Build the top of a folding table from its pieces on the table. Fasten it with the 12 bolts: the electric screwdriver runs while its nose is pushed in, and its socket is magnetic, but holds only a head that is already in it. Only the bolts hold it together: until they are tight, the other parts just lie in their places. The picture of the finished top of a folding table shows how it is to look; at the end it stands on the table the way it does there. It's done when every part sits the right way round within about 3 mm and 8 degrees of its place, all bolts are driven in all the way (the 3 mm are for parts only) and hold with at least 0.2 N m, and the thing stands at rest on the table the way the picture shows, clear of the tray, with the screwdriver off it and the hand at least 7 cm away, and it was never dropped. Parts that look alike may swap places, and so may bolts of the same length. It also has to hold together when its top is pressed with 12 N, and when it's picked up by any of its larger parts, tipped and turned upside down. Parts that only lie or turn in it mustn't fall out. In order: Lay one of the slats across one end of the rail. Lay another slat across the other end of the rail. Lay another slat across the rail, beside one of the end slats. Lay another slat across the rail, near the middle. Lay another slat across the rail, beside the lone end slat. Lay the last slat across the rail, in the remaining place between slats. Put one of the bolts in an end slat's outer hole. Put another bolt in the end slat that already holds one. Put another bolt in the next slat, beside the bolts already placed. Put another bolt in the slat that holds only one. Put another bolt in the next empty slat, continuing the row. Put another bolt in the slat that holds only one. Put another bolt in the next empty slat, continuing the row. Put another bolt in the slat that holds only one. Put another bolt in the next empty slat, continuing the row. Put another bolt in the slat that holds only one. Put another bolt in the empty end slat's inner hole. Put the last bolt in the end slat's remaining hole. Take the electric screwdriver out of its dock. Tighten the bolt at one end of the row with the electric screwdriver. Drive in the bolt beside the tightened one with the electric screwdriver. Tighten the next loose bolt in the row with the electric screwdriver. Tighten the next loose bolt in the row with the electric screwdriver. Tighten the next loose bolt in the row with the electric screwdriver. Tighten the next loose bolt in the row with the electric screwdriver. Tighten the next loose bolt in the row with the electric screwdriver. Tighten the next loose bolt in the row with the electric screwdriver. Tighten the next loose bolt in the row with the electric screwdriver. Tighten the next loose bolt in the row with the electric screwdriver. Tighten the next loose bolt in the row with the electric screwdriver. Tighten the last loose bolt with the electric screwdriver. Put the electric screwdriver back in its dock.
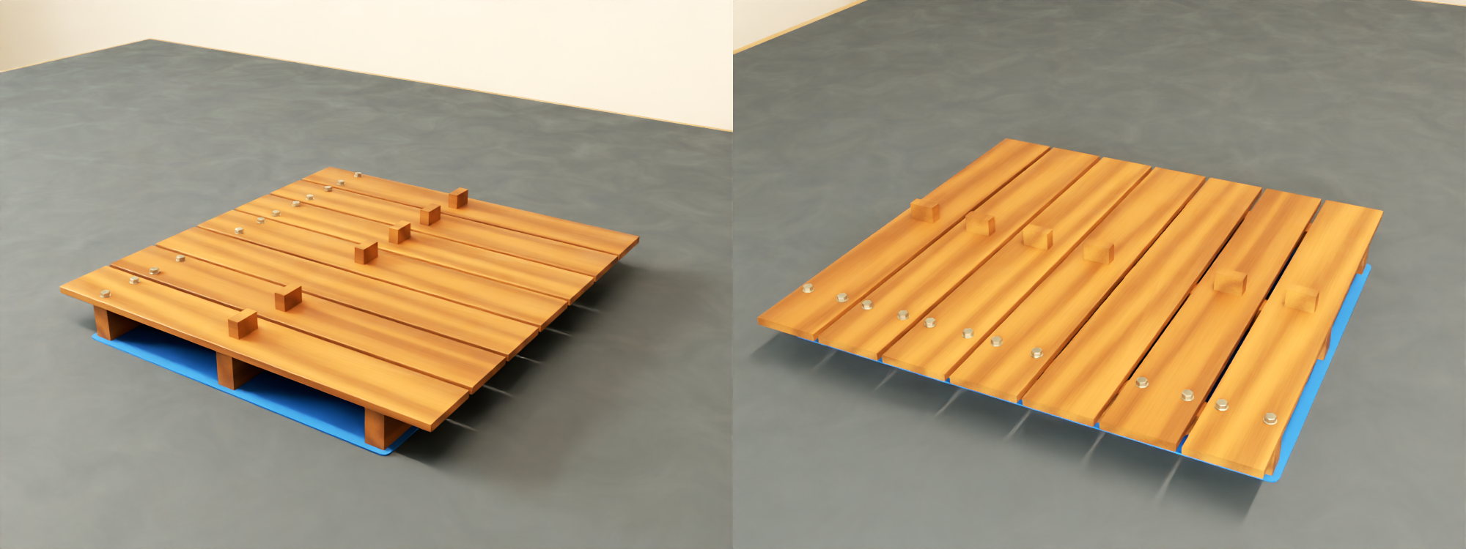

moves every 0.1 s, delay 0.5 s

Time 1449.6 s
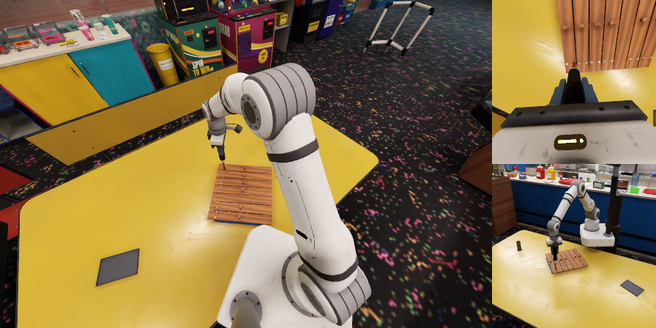C554 R471648376500600500490500400029e511540311 E522555

hold
hold
hold
hold
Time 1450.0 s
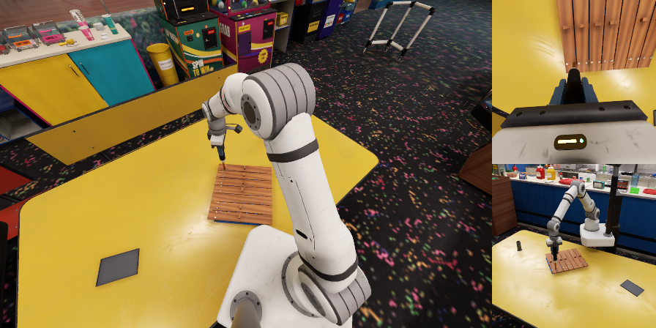C554 R471648376500600500491500400029e511540311 E522555

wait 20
R500505499
R500503499
R500499499
R500495500
R501492499
R501489498
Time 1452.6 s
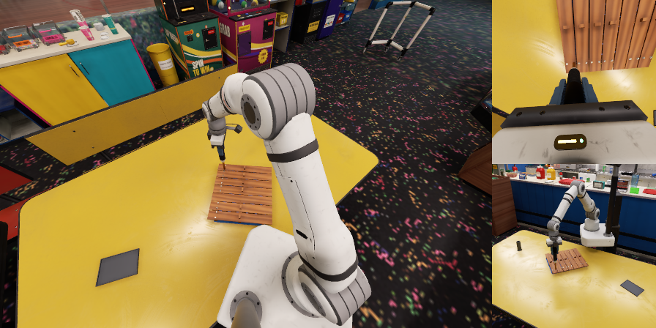C554 R471648376500600500490500400029e511540311 E522555

R500489494
R499494490
R499499489
R499500492
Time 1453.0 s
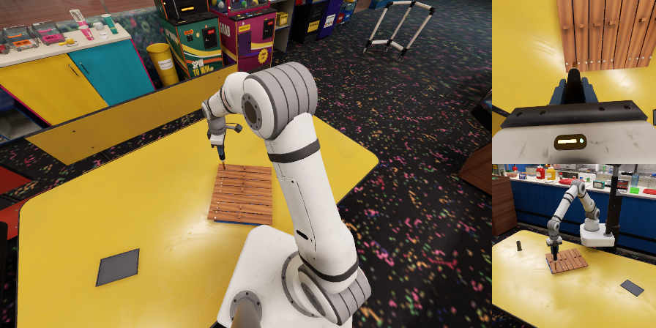C555 R471647376500600500490500400029e512539310 E522555

R500501495
R500501498
R500500500
hold
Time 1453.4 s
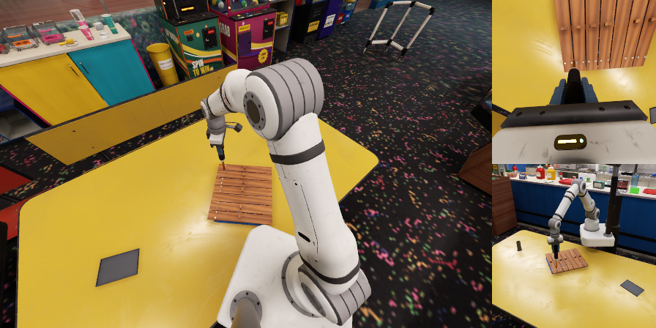C555 R471644373500600500490500400029e512536307 E522555

hold
hold
hold
hold
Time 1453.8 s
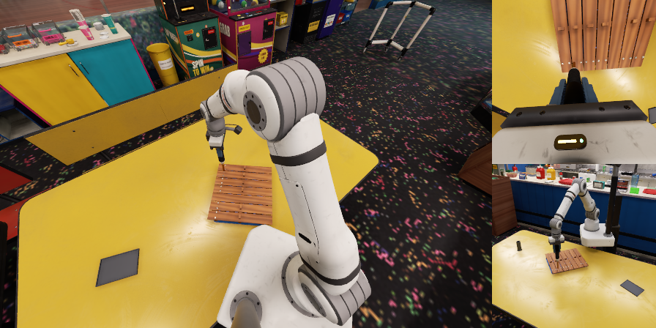C555 R471645372500600500490500400029e512536307 E522555

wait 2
R500500499
R500503499
R500506499
R500508500
R500510500
hold
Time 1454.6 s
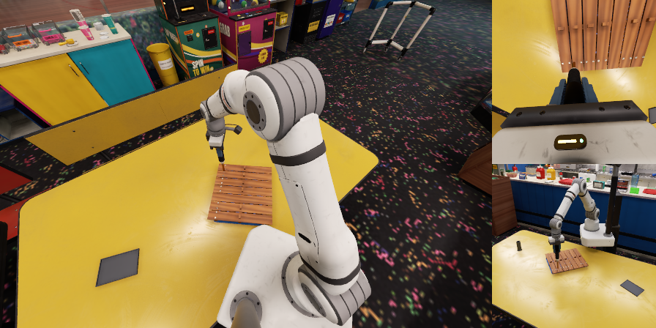C555 R471645372500600500490500400029e512536307 E522555

hold
hold
hold
hold
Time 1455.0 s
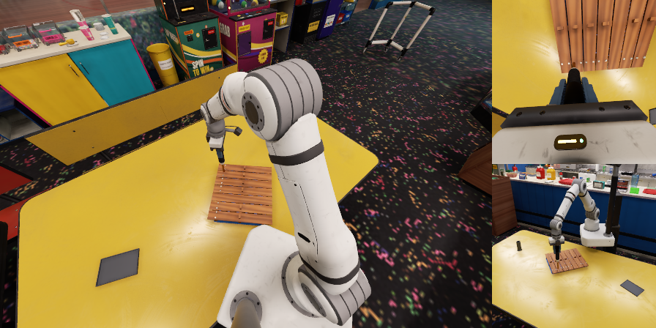C554 R471647372500600500490500400029e511537308 E522555

hold
R500505499
hold
hold
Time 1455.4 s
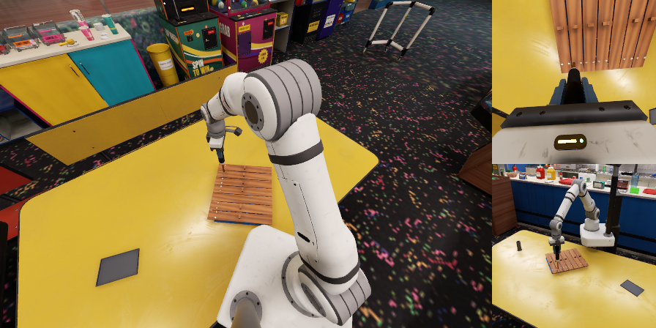C554 R471647372500600500490500400029e511537308 E522555

R500505500
hold
hold
R500505500
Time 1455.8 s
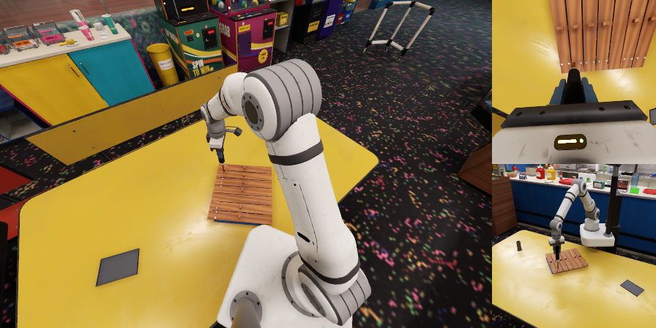C554 R471647372500600500490500400029e511537308 E522555

hold
R500506500
hold
hold
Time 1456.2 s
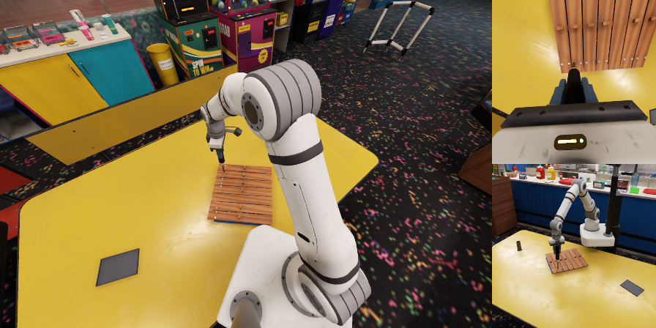C554 R471647372500600500490500400029e511537308 E522555

R500505500
hold
hold
hold
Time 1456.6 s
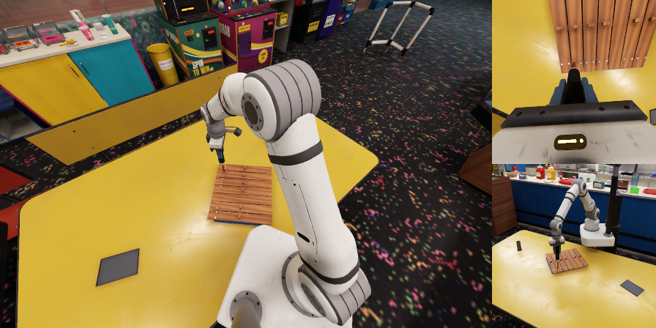C554 R470648372500600500490500400029e511537308 E522555

R500505500
hold
R500506500
hold
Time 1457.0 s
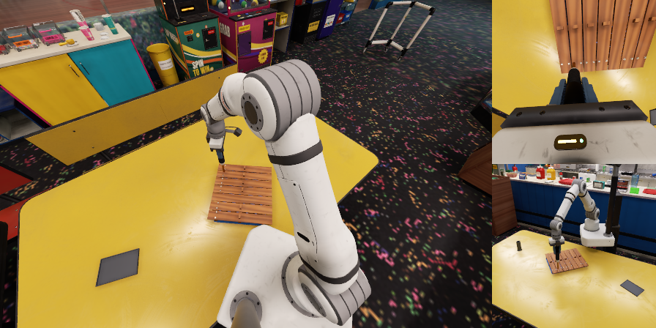C554 R470648372500600500490500400029e511537308 E522555

hold
R500505500
hold
hold
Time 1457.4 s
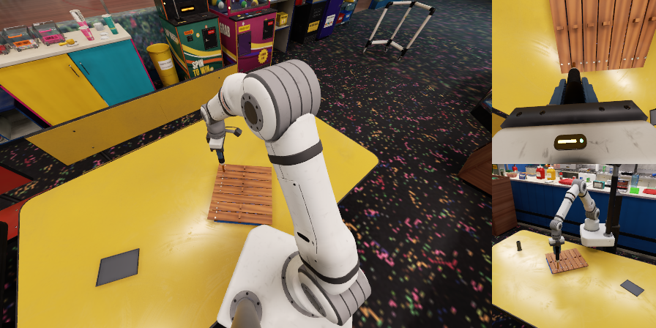C554 R470648372500600500490500400029e511537309 E522555

R500505499
hold
R500505500
R500506500
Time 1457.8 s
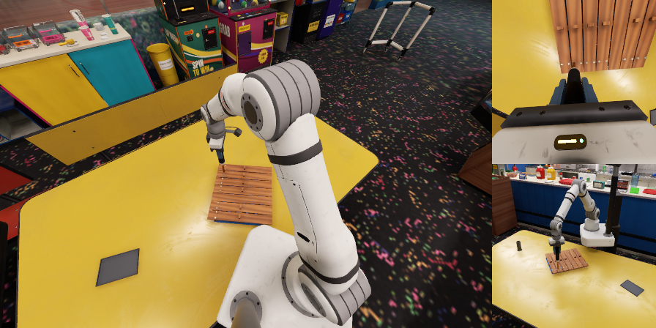C554 R470648372500600500490500400029e511537309 E522555

hold
hold
R500505500
hold
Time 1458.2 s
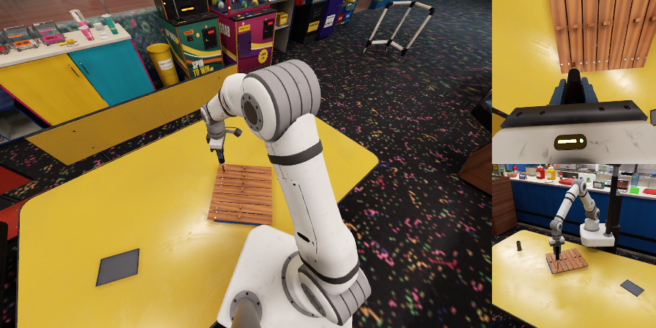C554 R470648372500600500490500400029e511537308 E522555

hold
hold
R500505500
R500506499
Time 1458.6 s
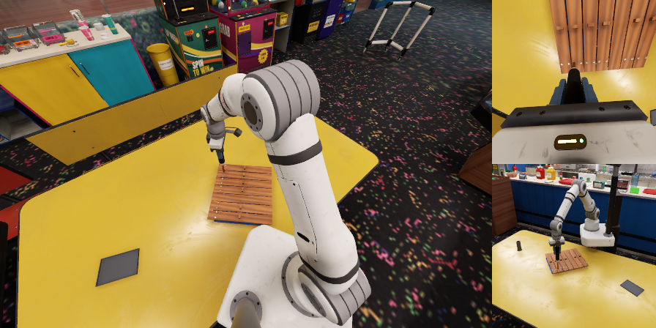C554 R470648372500600500490500400029e511537309 E522555

hold
hold
hold
hold
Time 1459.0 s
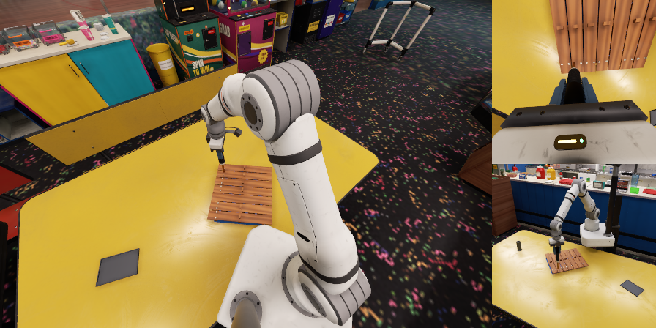C554 R470648372500600500491500400029e511537309 E522555

hold
hold
hold
hold
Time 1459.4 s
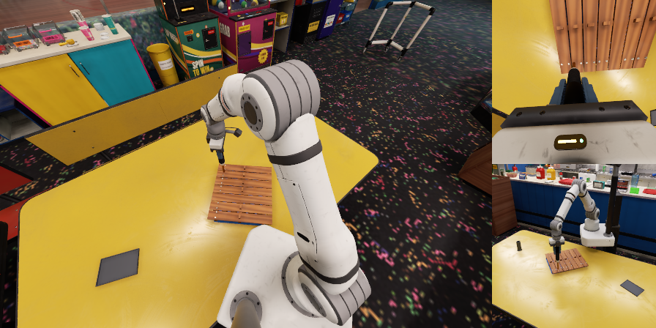C554 R470648372500600500490500400029e511537309 E522555

hold
hold
hold
hold
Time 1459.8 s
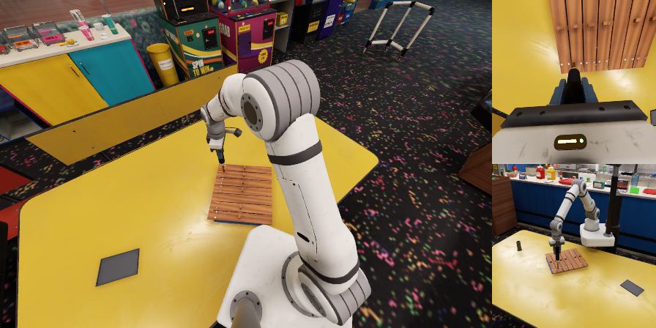C554 R470648372500600500490500400029e511537309 E522555

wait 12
R501505500
R501503500
R501500500
R500495500
R500492499
R500490497
R500488493
R499491488
R499496486
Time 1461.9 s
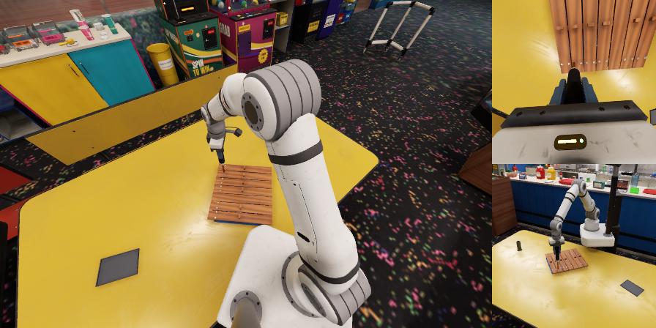C554 R471647371500600500490500400029e511537308 E522555

R499500487
R500503490
hold
R500501499
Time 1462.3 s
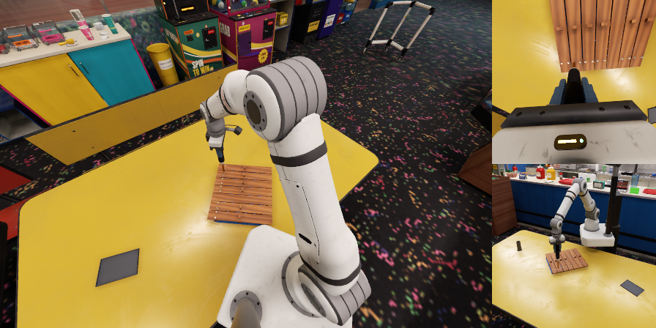C554 R471644370500600500490500400029e512534305 E522555

hold
hold
hold
hold
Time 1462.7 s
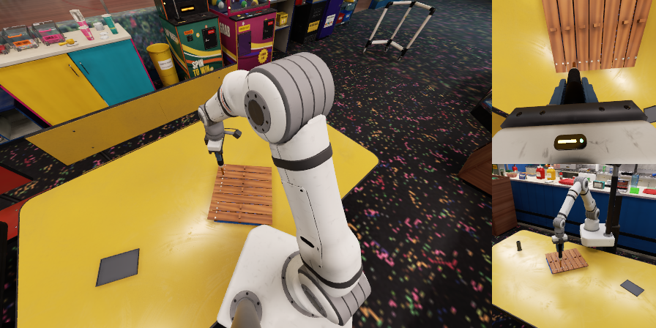C555 R470645365500600500490500400029e512533303 E522555

hold
hold
hold
hold
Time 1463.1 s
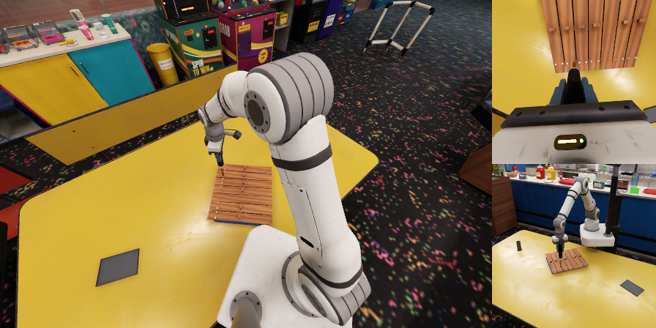C555 R470645365500600500490500400029e512533303 E522555

R500501499
R500504500
R500508500
R500510500
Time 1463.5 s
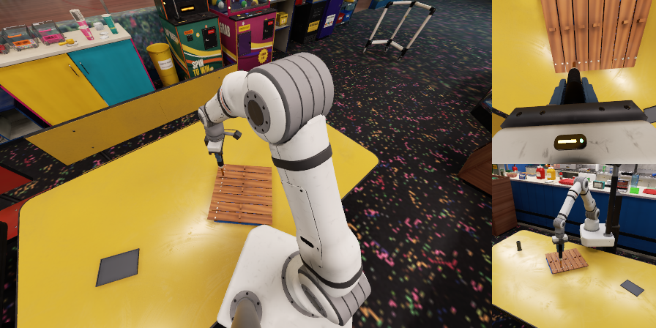C555 R470645365500600500490500400029e512533303 E522555

R500509500
hold
hold
hold
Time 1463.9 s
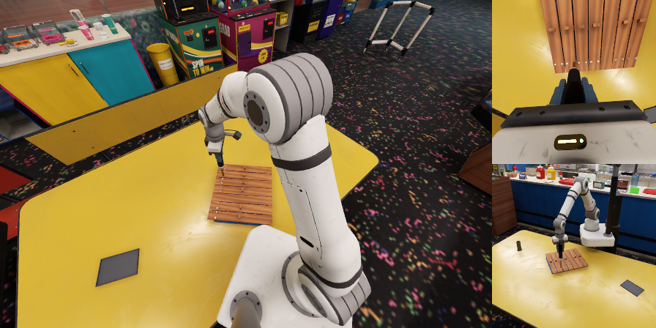C554 R470646365500600500490500400029e512534304 E522555

R501505499
hold
R500506500
hold
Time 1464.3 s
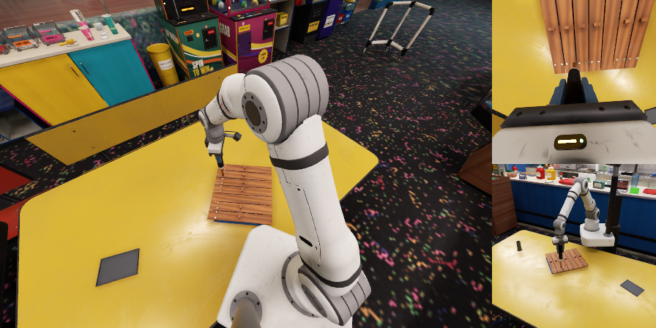C554 R470647365500600500490500400029e511534305 E522555

R500505500
R500505499
hold
R500506499
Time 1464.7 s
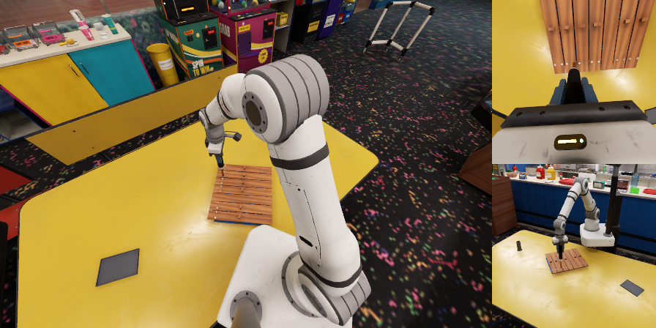C554 R470647365500600500490500400029e511534305 E522555

hold
hold
R500505500
hold
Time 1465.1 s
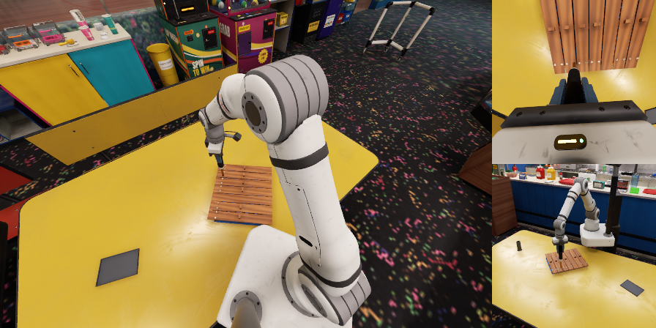C554 R470647365500600500490500400029e511534304 E522555

hold
R500506500
hold
hold
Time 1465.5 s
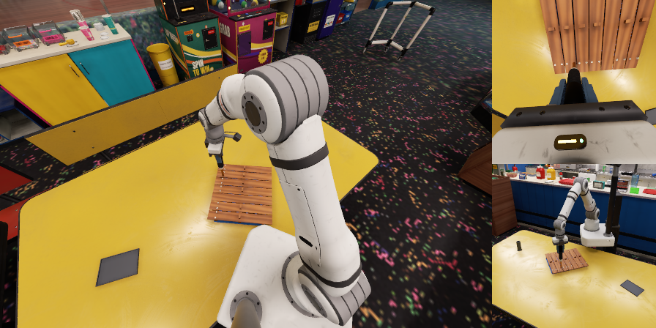C554 R470647365500600500490500400029e511534304 E522555

hold
hold
hold
hold
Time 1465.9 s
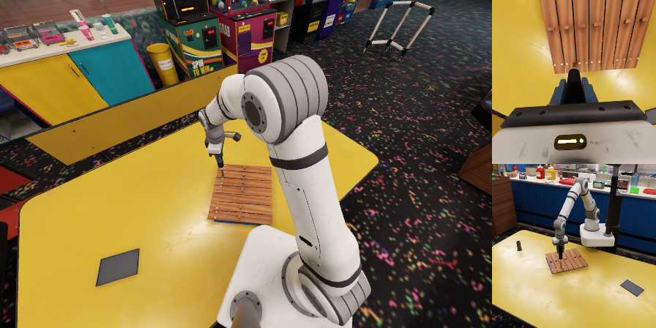C554 R470648365500600500490500400029e511534305 E522555

hold
hold
hold
R500506499
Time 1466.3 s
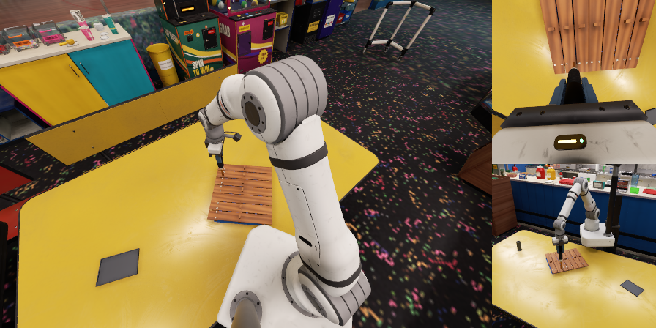C554 R470648365500600500490500400029e511535305 E522555

hold
hold
R500505500
hold
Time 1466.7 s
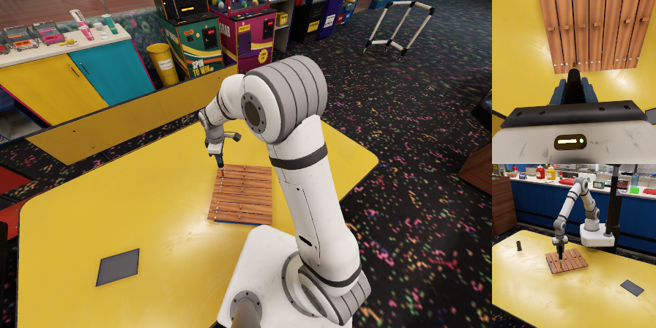C554 R470648365500600500490500400029e511535305 E522555

hold
R500506500
hold
hold
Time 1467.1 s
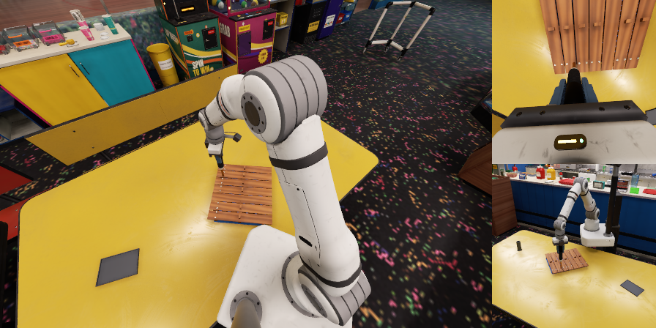C554 R470648365500600500490500400029e511535305 E522555

hold
hold
hold
hold
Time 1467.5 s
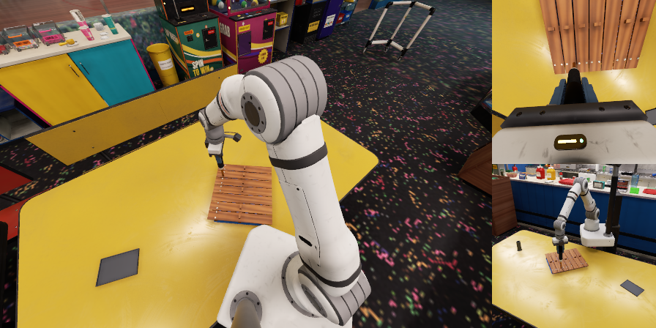C554 R470648365500600500490500400029e511535305 E522555

hold
hold
hold
hold
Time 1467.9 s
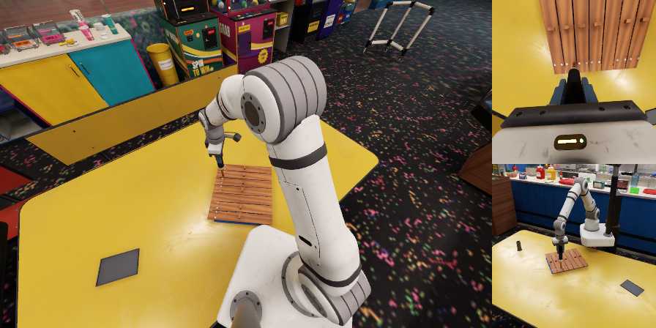C554 R470648365500600500490500400029e511535305 E522555

hold
hold
hold
hold
